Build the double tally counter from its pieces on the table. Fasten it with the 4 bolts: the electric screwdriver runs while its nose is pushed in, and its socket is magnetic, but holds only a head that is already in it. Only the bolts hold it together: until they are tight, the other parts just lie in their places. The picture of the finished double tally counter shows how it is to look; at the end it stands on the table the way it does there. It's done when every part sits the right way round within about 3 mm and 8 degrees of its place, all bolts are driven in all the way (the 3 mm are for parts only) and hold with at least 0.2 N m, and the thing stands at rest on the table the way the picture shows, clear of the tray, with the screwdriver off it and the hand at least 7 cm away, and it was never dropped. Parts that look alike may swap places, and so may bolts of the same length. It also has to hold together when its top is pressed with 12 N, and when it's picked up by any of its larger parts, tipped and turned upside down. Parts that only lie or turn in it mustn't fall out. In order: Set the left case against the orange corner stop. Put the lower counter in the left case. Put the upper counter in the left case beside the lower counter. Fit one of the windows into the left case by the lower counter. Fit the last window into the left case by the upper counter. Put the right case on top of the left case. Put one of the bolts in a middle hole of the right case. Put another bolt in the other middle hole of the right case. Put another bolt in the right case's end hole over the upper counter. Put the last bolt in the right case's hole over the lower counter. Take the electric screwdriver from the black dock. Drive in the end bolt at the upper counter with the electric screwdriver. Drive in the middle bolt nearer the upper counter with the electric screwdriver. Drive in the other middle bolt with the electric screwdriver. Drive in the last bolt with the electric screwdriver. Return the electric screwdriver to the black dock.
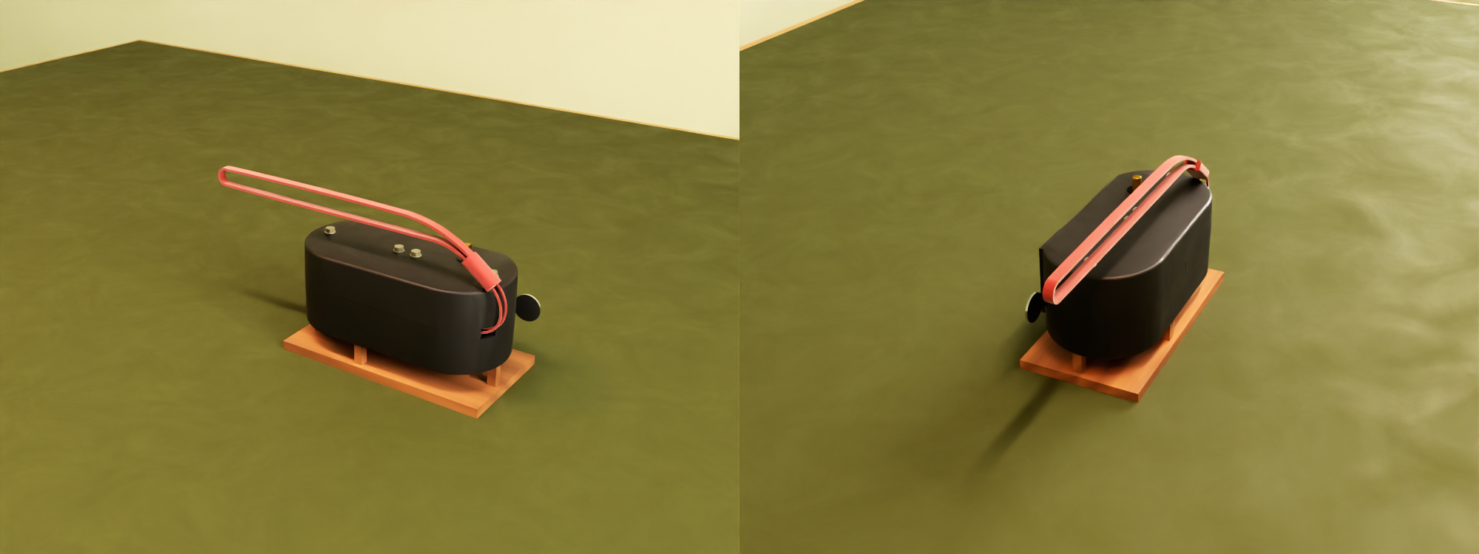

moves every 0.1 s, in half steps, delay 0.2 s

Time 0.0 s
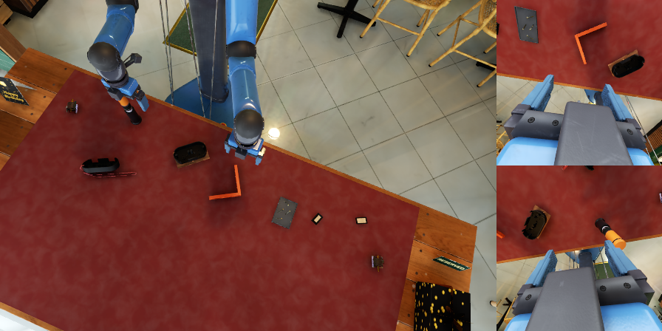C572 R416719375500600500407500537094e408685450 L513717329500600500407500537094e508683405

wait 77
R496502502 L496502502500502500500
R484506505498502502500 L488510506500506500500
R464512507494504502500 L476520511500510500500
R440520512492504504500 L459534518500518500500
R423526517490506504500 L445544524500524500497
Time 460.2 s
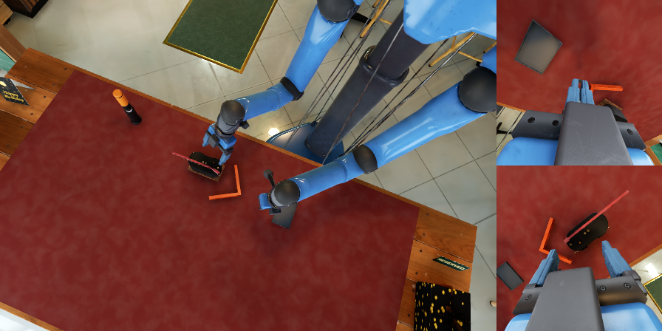C572 R486745340472593475433500574084e558724401 L534756294485599497402485488006e616713328

L472476490470514490500
L472476490472514490500
L472476490472514490500
L479482492479510492500
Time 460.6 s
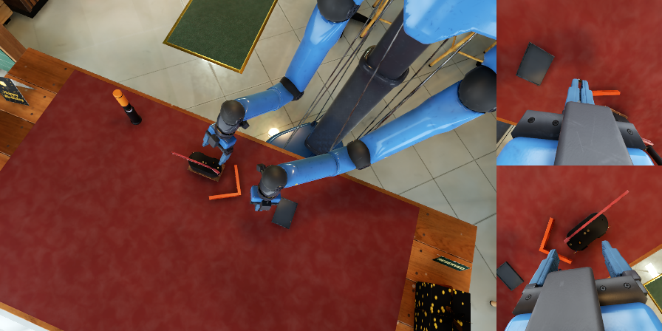C572 R486745340472593475433500574084e558724401 L528751291491597476400491502006e609710331

L486488496486506496500
L494494500493504498500
L498498501
hold
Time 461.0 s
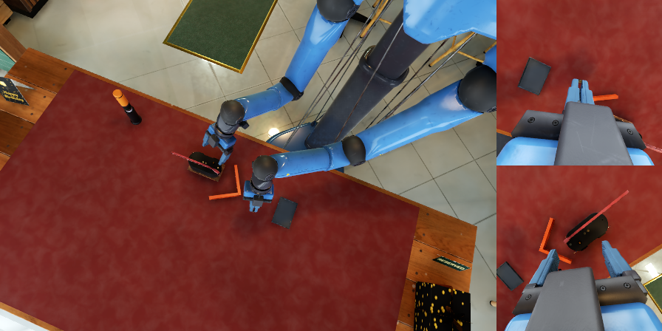C572 R486745340473593475433500574084e558724401 L524748290494593463400497509006e604707333

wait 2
L500498500
B501494495
B502482485
B503469476
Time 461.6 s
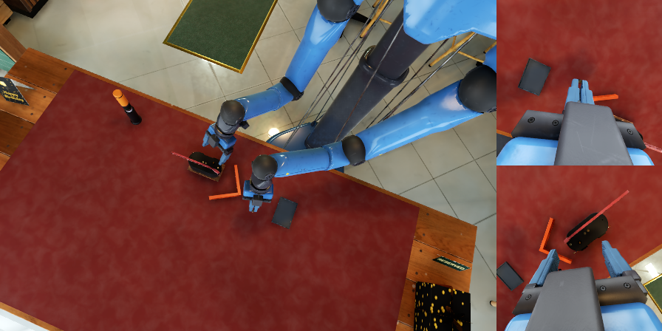C572 R486745340472593475433500574084e558724401 L524748290494593463401497510006e603707333

B504459468
B504452462
B504448458
B504448458
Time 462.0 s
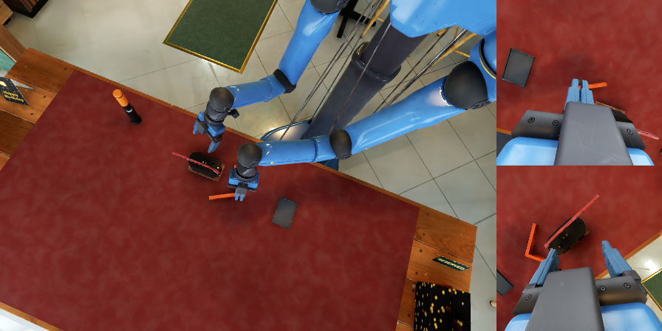C572 R473745355470593478438499579084e548724412 L507748303491593464401496517006e589707341

B504451460
B503457465
B503465471
B503475480
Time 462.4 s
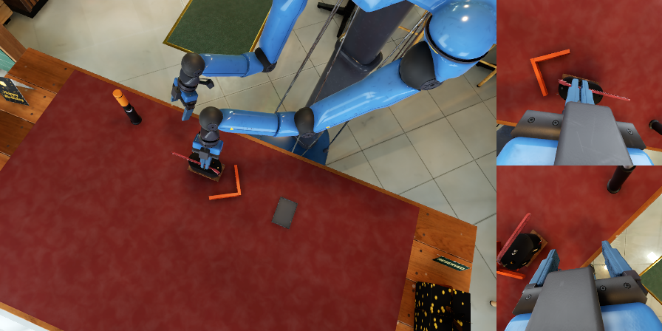C572 R449745388468593481449500586084e531724435 L476748332487593465404497529006e563706359

B502488490
hold
hold
hold
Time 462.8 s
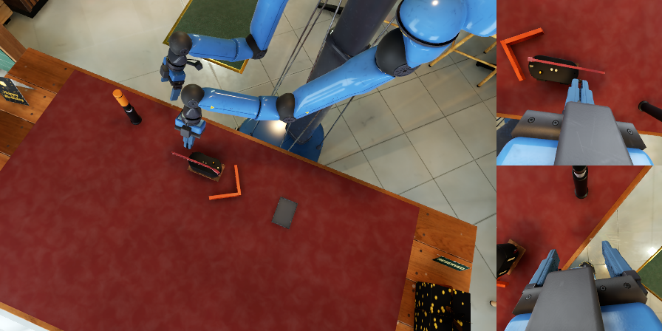C572 R439746406468593483454501589084e524724447 L462748348485593465406498535006e551706369

hold
hold
hold
hold
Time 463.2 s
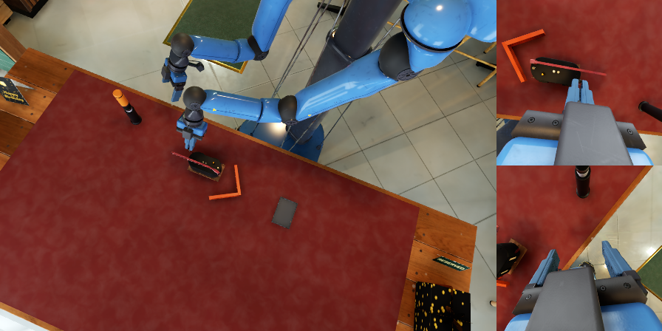C572 R440745405467593484454500589084e524724446 L463747347484593466406497535006e551707368

hold
hold
hold
hold
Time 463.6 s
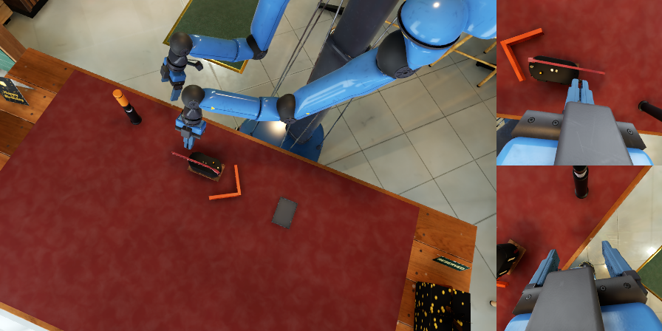C572 R439745405467593483455500589084e524724446 L463748347484593466406497535006e551707369

L501506502
L503516501
L505528497
L507540496
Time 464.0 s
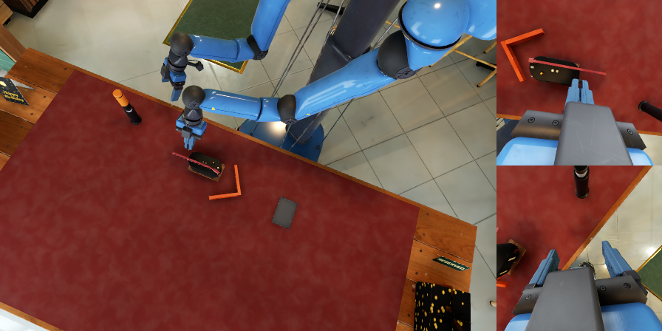C572 R440745405467593483455500589084e524724446 L463748347484593466406497535006e551707368

L505540497
L502528499
L500514500
hold
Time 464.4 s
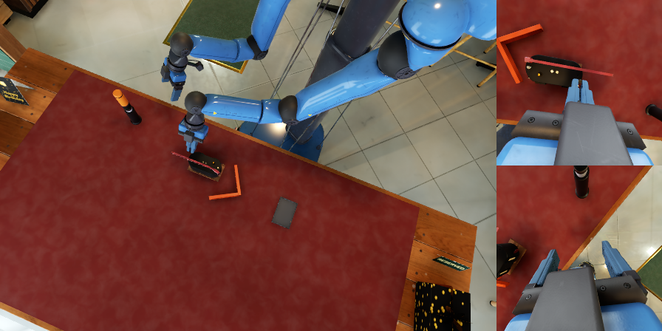C572 R440745405467593483455500589084e524724446 L464756347484593466406497535006e553708368

L500500500
hold
hold
hold
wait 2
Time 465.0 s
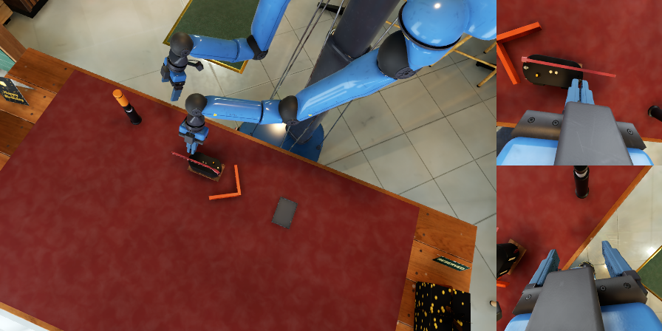C572 R440745405467593483455500589084e524724446 L464758346484593466406497535006e553708368

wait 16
L500500500
L499504498
L500510496
L500518496
L501522497501500502500
L499518498
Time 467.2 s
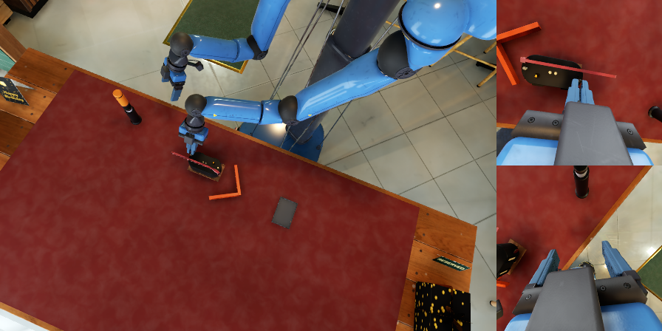C572 R440745405467593483455500589084e524724446 L464759346484593466406497535006e553708368

L501514497
L499510498
L500508500
L500506500
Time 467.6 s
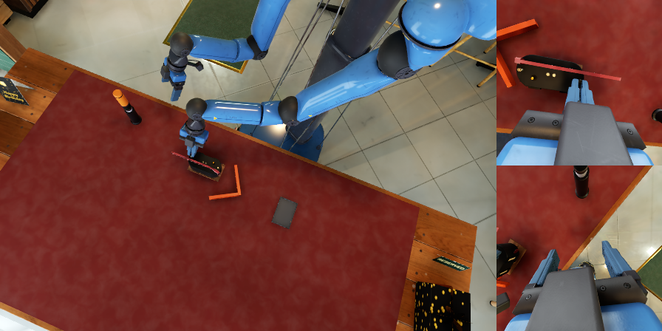C572 R440745405467593483455500589084e524724446 L464763345484593466406496535006e553708368

L500504500
L500502500
L500504500
hold
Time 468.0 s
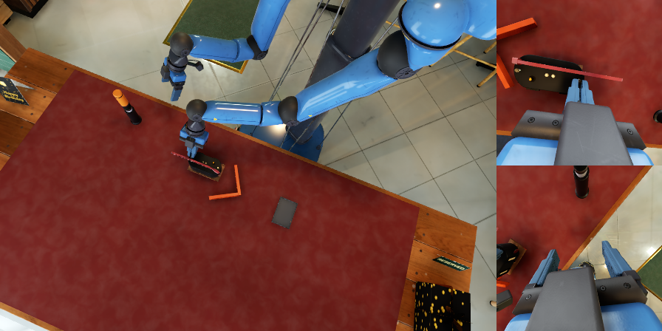C572 R440745405467593483455500589084e524724446 L463765345484593466406496535006e553708368

hold
hold
hold
hold
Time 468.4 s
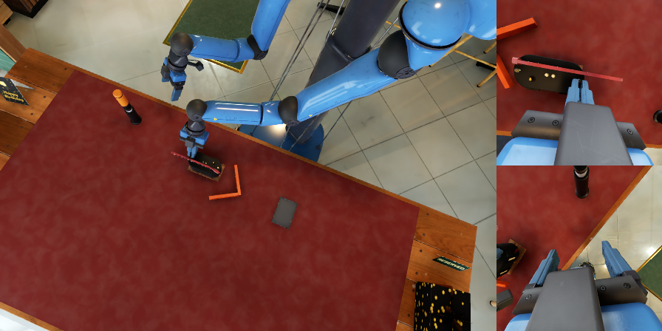C572 R440745405467593483455500589084e524724446 L463765345483593466406496535006e553708368

hold
L502502499
L504500500
L503500501
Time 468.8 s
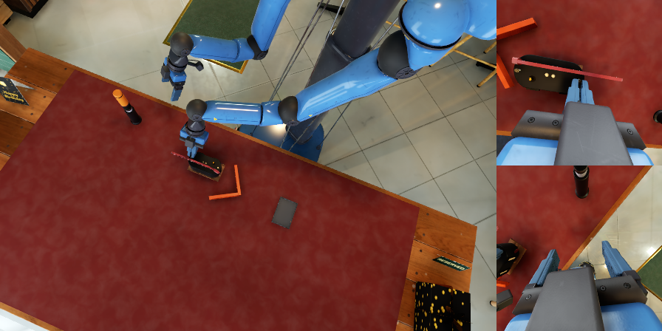C572 R440745405467593483455500589084e524724446 L463765345484593466406496535006e553708368

hold
L499502503
hold
L498502501
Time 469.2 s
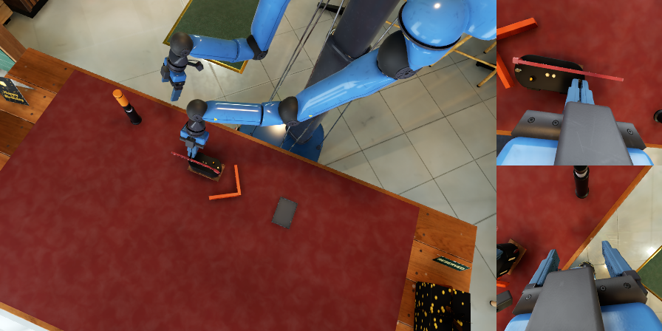C572 R440745405467593483455500589084e524724446 L464765345484593466406496535006e553708368

L497502499
L496502498
hold
L501498497
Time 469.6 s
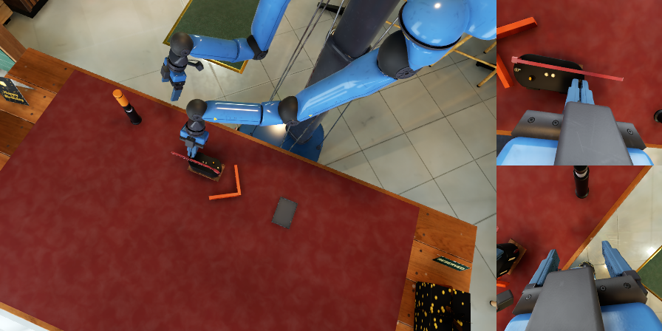C572 R440745405467593483455500589084e524724446 L464765346484593466406496535006e553708368

hold
hold
L502500499
L504500500
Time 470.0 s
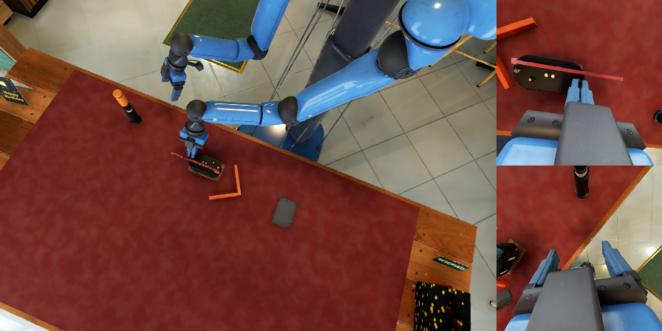C572 R440745405467593483455500589084e524724446 L463765345484593466406496535006e553708368

hold
L501500502
hold
L498502501
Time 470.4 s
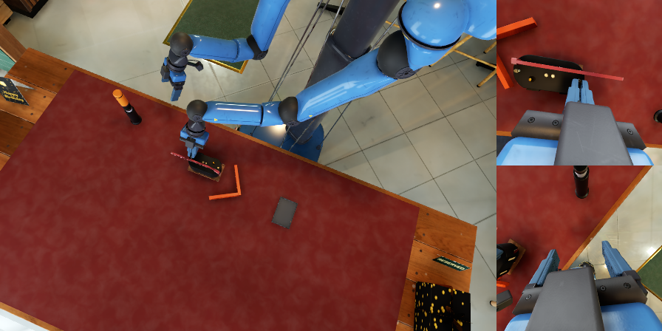C572 R439745405467593483455500589084e524724446 L464765345483593466406496535006e554708368

hold
L500500500
hold
hold
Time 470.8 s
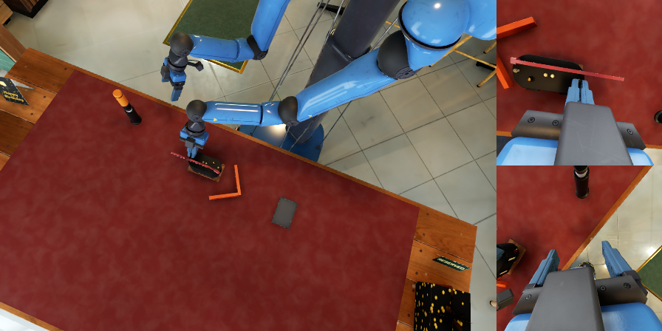C572 R440745405467593483454500589084e524724446 L463765345484593466406496535006e553708368

L500500500
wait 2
L500502500
L500504500
L502506499
